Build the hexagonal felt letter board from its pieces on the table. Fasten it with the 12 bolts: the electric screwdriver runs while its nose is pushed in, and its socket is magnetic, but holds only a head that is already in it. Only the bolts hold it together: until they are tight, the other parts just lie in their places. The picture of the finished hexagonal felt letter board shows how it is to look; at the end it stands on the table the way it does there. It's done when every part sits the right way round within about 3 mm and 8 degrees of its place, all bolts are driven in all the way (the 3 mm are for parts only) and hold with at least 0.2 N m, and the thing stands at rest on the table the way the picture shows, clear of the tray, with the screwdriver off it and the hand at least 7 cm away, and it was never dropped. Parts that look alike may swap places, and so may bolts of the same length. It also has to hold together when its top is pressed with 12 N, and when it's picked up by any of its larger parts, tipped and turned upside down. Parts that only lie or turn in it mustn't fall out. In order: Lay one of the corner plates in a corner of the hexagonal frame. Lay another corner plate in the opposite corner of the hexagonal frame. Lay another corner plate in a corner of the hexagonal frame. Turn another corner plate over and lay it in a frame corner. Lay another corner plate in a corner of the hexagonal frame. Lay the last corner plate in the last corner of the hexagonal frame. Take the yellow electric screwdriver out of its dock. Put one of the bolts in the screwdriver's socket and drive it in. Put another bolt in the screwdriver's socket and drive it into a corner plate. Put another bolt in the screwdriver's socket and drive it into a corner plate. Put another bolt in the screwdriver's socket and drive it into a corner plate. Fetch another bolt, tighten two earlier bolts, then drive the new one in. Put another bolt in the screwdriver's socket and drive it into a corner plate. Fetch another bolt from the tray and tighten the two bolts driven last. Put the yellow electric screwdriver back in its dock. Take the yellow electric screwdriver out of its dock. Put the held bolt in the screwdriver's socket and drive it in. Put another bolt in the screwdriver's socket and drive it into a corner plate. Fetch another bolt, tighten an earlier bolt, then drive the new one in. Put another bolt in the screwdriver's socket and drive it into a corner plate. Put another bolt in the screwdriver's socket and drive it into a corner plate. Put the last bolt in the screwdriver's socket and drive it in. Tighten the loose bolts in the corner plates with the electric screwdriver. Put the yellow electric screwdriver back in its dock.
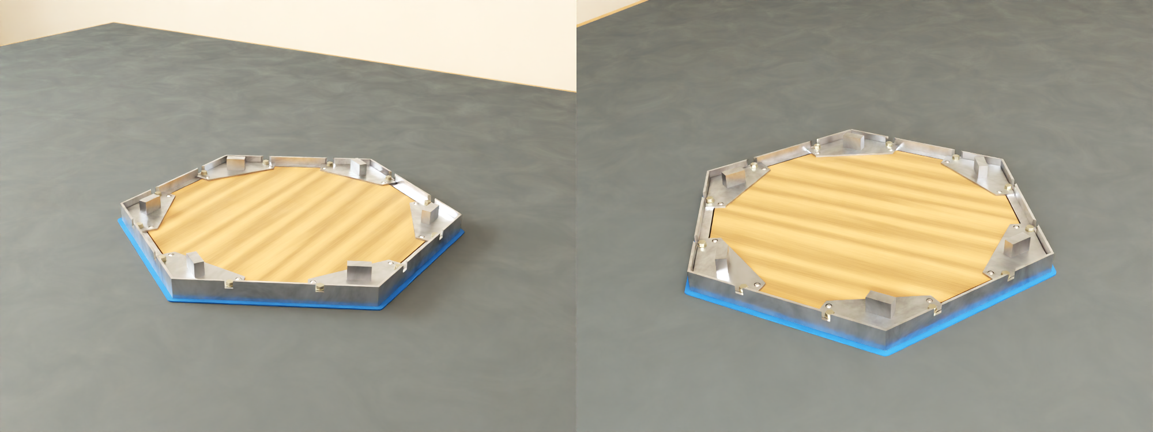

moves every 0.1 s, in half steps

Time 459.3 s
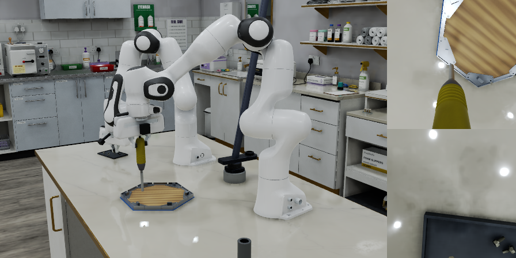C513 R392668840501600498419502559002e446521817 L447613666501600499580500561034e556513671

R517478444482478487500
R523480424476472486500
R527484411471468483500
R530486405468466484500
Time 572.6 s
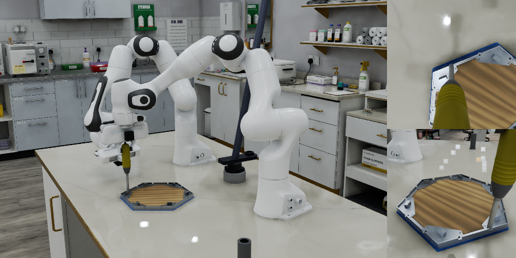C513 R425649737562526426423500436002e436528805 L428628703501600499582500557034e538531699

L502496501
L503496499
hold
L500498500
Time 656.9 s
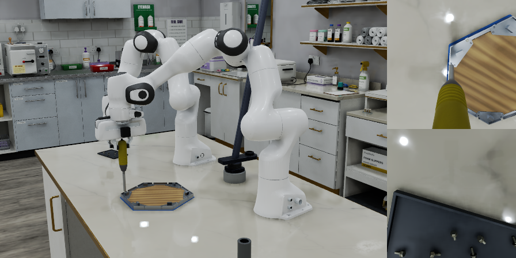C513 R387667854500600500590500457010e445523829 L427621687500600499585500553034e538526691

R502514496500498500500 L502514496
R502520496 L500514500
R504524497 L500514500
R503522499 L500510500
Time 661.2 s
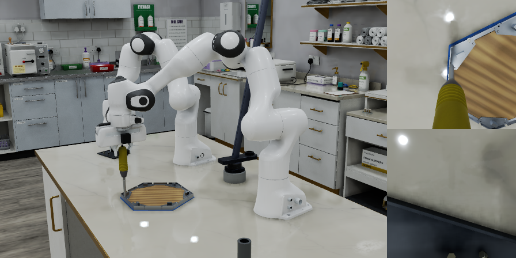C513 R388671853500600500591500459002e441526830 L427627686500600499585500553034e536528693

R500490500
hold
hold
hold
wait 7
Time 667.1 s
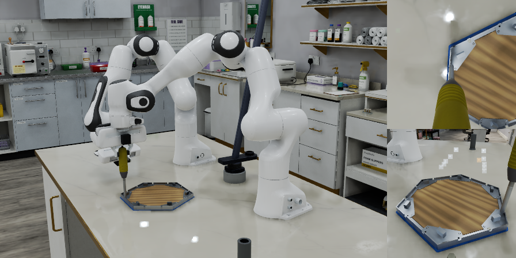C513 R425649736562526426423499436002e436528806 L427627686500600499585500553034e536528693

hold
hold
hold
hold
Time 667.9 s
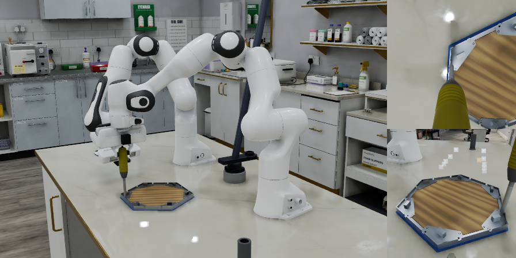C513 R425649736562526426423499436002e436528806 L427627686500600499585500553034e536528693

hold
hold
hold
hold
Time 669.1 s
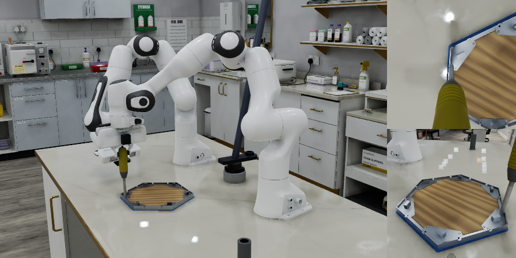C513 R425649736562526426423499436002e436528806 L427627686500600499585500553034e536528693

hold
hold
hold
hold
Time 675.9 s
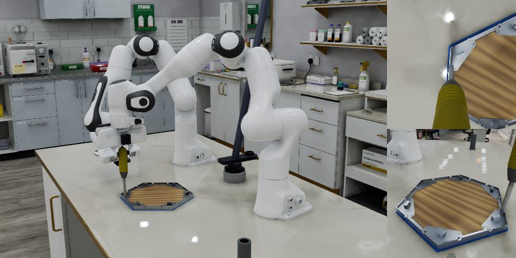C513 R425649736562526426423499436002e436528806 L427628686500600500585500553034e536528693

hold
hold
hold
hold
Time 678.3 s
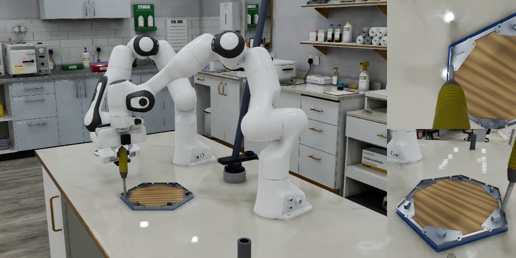C513 R425649736562526426423499436002e436528806 L427628686500600500585500553034e536528693

L500498500
hold
hold
hold
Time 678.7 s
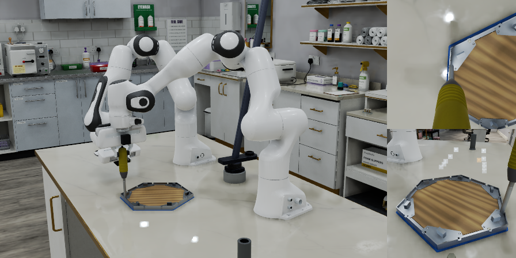C513 R425649736562526426423499436002e436528806 L427628686500600500585500553034e536528693

hold
hold
hold
hold
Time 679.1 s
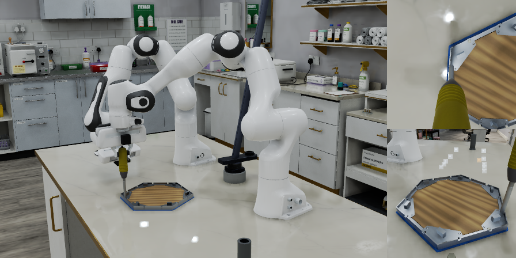C513 R425649736562526426423499436002e436528806 L427628686500600500585500553034e536528693

hold
hold
hold
hold
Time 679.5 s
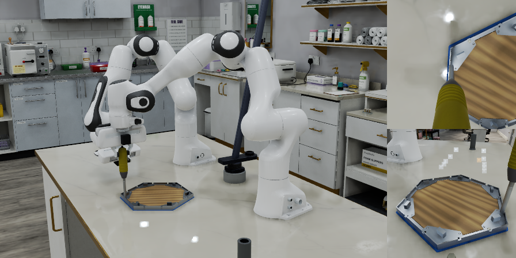C513 R425649736562526426423499436002e436528806 L427628686500600500585500553034e536528693

hold
hold
hold
hold
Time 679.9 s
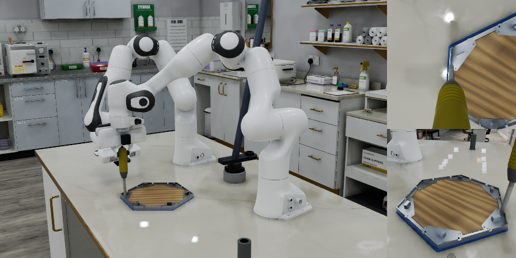C513 R425649736562526426423499436002e436528806 L427628686500600500585500553034e536528693

hold
hold
hold
hold
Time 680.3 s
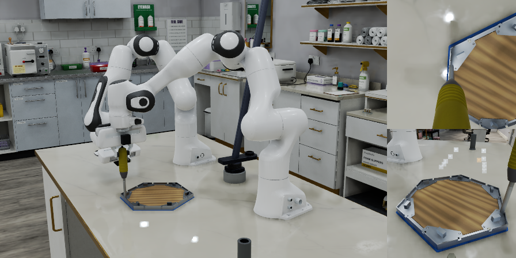C513 R425649736562526426423499436002e436528806 L427628686500600500585500553034e536528693

hold
hold
hold
hold
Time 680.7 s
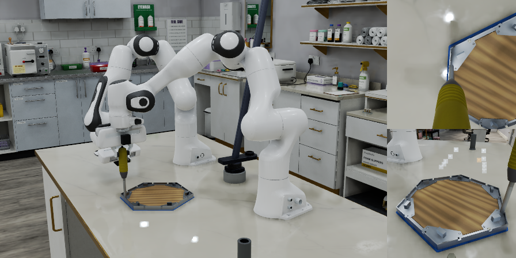C513 R425649736562526426423499436002e436528806 L427628686500600500585500553034e536528693

hold
L499502502
L499506502
L500510500
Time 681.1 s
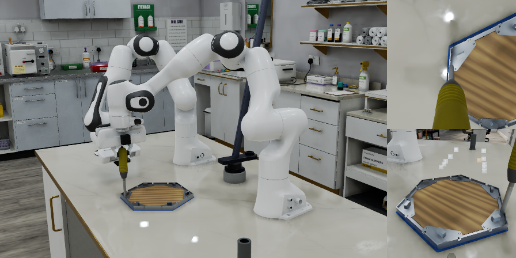C513 R425649736562526426423499436002e436528806 L427628686501600499585500553034e536529694

L502510501
L502502501
L502496501
L502496501
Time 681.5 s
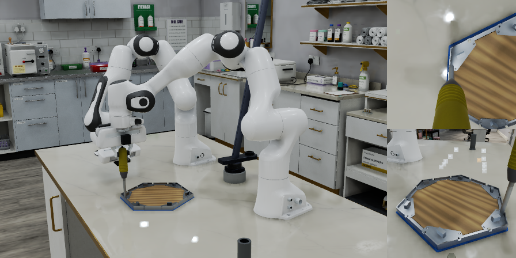C513 R425649736562526426423499436002e436528806 L427628686500600500585500553034e536528694

hold
hold
hold
hold
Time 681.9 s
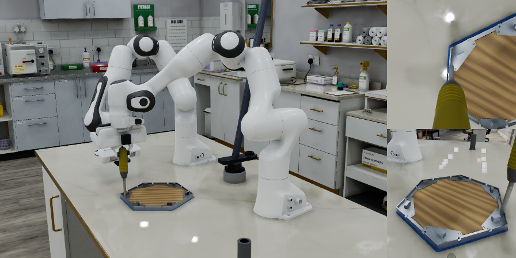C513 R425649736562526426423499436002e436528806 L427628686500600500585500553034e536528693

hold
hold
hold
hold
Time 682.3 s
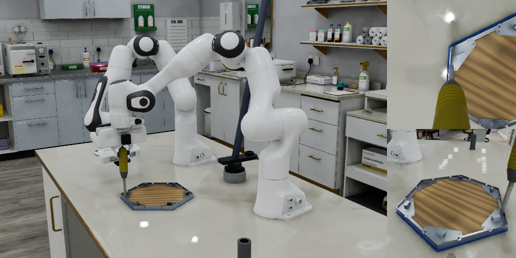C513 R425649736562526426423499436002e436528806 L427628686500600499585500553034e536528694

hold
hold
hold
hold
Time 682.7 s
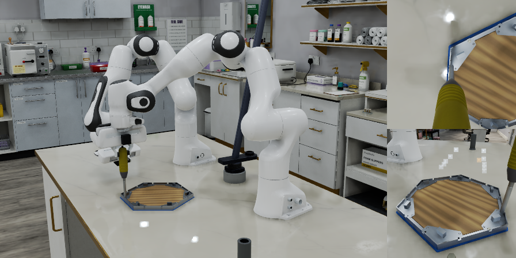C513 R425649736562526426423499436002e436528806 L427628686500600499585500553034e536528694

hold
hold
hold
hold
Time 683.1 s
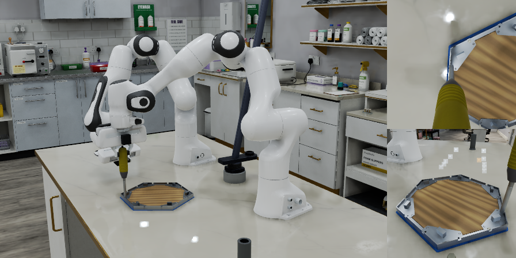C513 R425649736562526426423499436002e436528806 L427628686500600500585500553034e536528693

hold
hold
hold
hold
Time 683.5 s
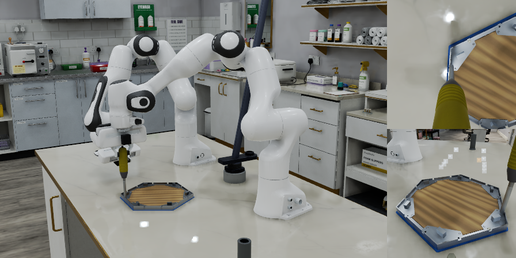C513 R425649736562526426423499436002e436528806 L427628686500600500585500553034e536528694

hold
hold
hold
hold
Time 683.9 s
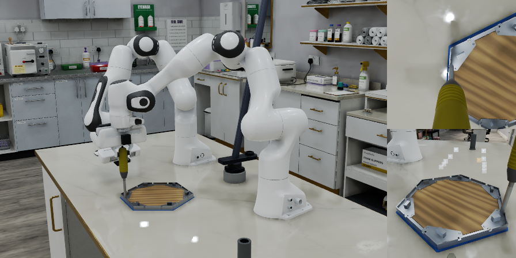C513 R425649736562526426423499436002e436528806 L427628686500600500585500553034e536528694

L500500500
L500504500
L500508500
L500512500
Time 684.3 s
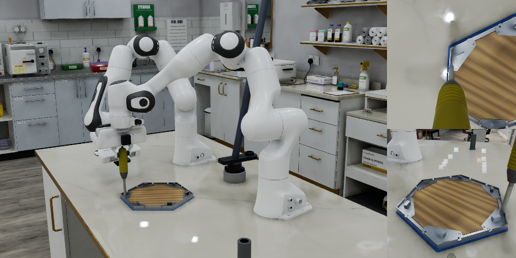C513 R425649736562526426423499436002e436528806 L427628686500600500585500553034e536529694

L500506500
L500496500
L502494501
hold
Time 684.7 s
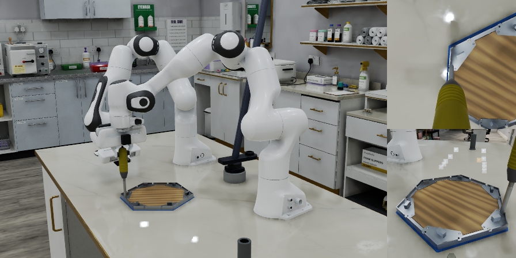C513 R425649736562526426423499436002e436528806 L427628686500600500585500553034e536528694

L500498500
hold
hold
hold
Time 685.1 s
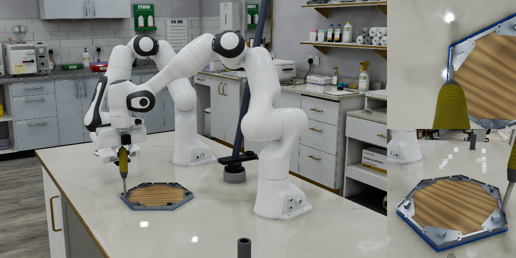C513 R425649736562526426423499436002e436528806 L427628686500600500585500553034e536528693

hold
hold
hold
hold
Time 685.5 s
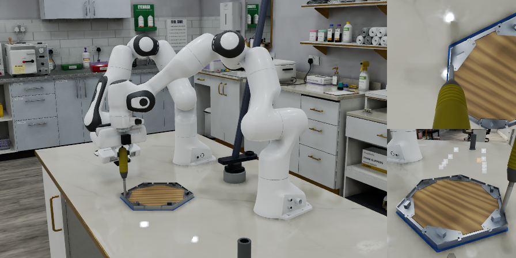C513 R425649736562526426423499436002e436528806 L427628686500600500585500553034e536528693

hold
hold
hold
hold
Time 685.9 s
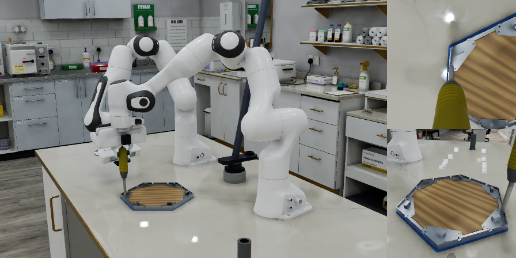C513 R425649736562526426423499436002e436528806 L427628686500600500585500553034e536528693

hold
hold
hold
hold
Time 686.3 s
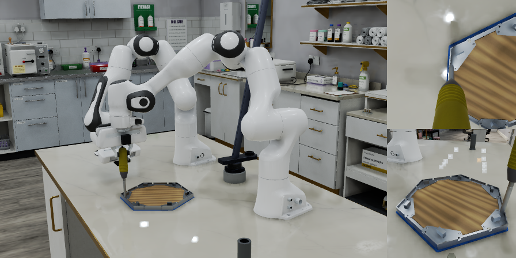C513 R425649736562526426423499436002e436528806 L427628686500600500585500553034e536528693

hold
hold
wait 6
L499500502
L499504502
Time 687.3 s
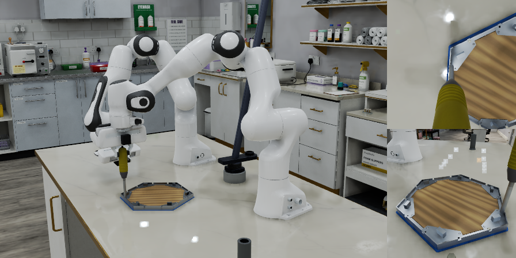C513 R425649736562526426423499436002e436528806 L427628686500600499585500553034e536528694

L500508500
L500512500
L500506500
L500496500
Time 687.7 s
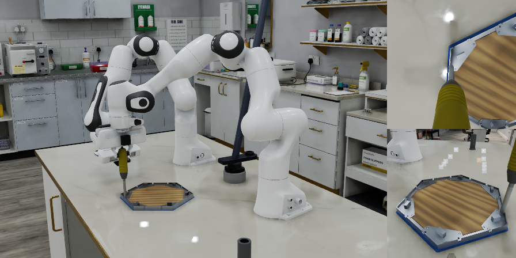C513 R425649736562526426423499436002e436528806 L427628686501600500585500553034e536529694

L500494500
L500498500
L500498500
hold
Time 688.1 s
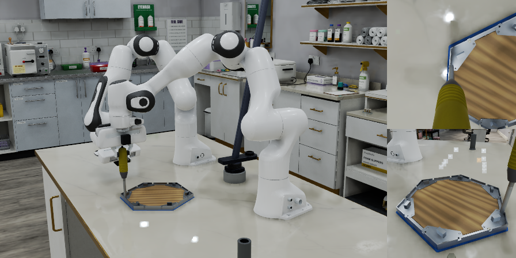C513 R425649736562526426423499436002e436528806 L427628686500600500585500553034e536529694

hold
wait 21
L500502500
L500504500
L500510500
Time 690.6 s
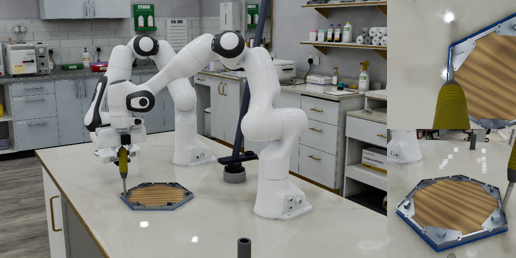C513 R425649736562526426423499436002e436528806 L427628686500600500585500553034e536529694

L500512500
L502502501
L502496501
L502496501
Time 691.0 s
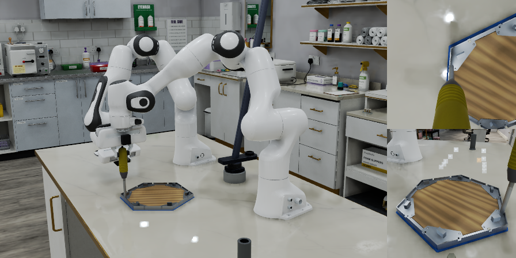C513 R425649736562526426423499436002e436528806 L427628686500600500585500553034e536529694

hold
hold
hold
hold
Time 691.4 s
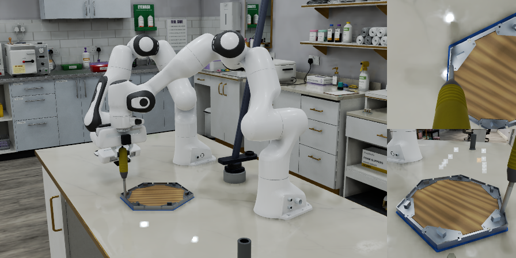C513 R425649736562526426423499436002e436528806 L427628686500600500585500553034e536528694

hold
hold
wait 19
L500502500
L499506502
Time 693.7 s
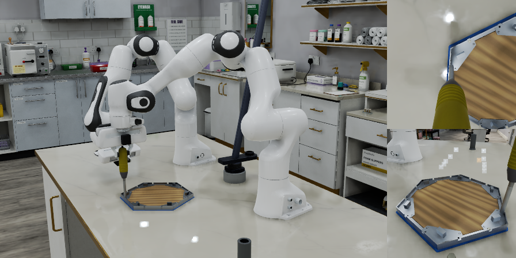C513 R425649736562526426423499436002e436528806 L427628686500600500585500553034e536528694

L500510500
L500510500
L500502500
L500496500e501496494
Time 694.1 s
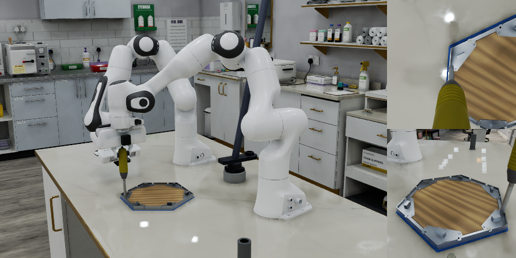C513 R425649736562526426423499436002e436528806 L427628686500600500584500553034e536529694

L500496500
hold
L500498500
hold
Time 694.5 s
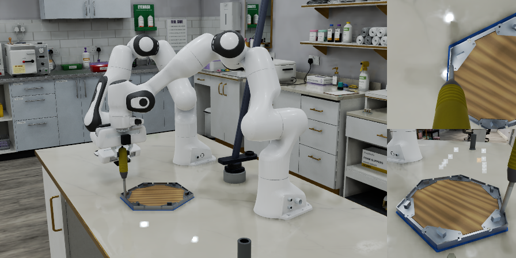C513 R425649736562526426423499436002e436528806 L427628686500600500585500553034e536528693

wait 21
L500500500
L500504500
L500508500
L500512500
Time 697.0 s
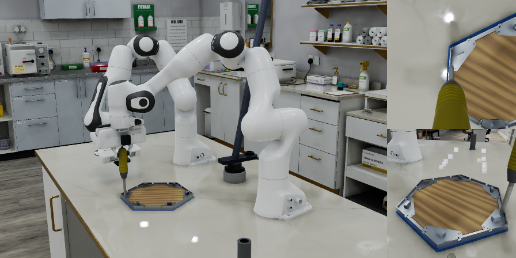C513 R425649736562526426423499436002e436528806 L427628686500600500585500553034e536528693

hold
L502502501
L502498501
L502498501
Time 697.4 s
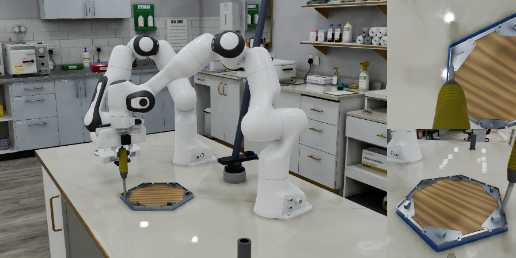C513 R425649736562526426423499436002e436528806 L427628686500600500585500553034e536528693

L500498500
hold
hold
hold
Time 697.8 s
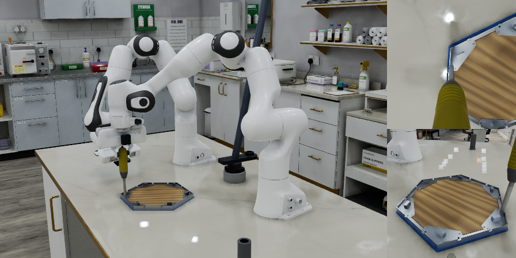C513 R425649736562526426423499436002e436528806 L427628686500600500585500553034e536528693

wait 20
L500502500
L500506500
L500510500
L502512501
L501506503
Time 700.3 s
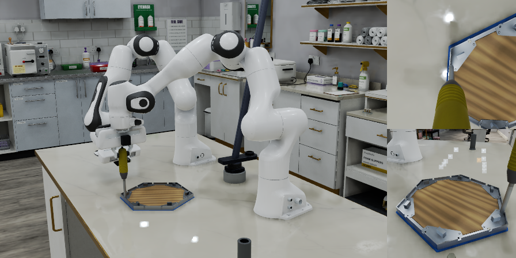C513 R425649736562526426423499436002e436528806 L427628686500600500585500553034e536529693

L501500503
L501496503
L500496500
hold
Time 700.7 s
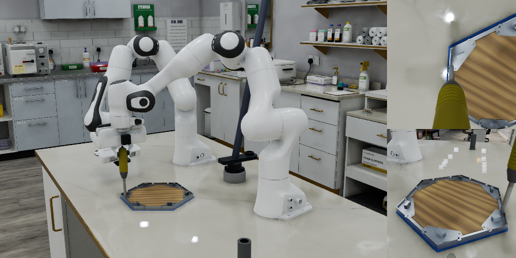C513 R425649736562526426423499436002e436528806 L427628687500600500585500553034e536528694

hold
hold
hold
hold
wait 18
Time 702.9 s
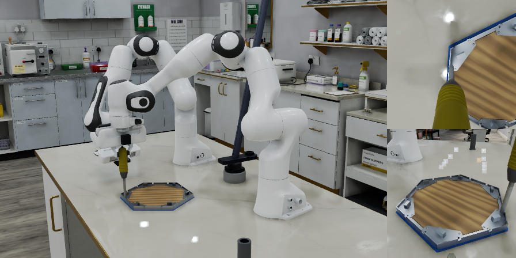C513 R425649736562526426423499436002e436528806 L427628686500600500585500553034e536528693

L500500500
L500504500
L500508500
L500512500
hold
